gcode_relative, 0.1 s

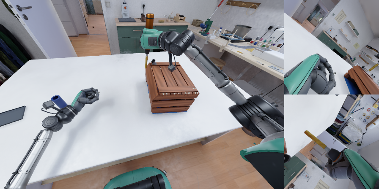R 670 -180 1077, 97 -22 -12, 21 97 -14, 0, tips 34 64 102, 20 39 66, 5 38 66, -9 34 62, -22 32 59. L 548 103 862, 19 -98 -10, -98 -18 -6, 0, tips 18 -40 107, 19 -52 108, 6 -45 64, -10 -42 57, -22 -41 52. Base. Head -14 37. Camera 163 -21 1243, 65 -19 -74, -23 -97 4

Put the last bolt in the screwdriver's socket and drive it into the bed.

T1 G91 G1 X-4.6 Y21.0 Z-2.0 A0.0 B0.1 C1.0 S0.0
T2 G91 G1 X0.0 Y0.3 Z4.9 A-4.3 B-0.1 C1.0 S0.0
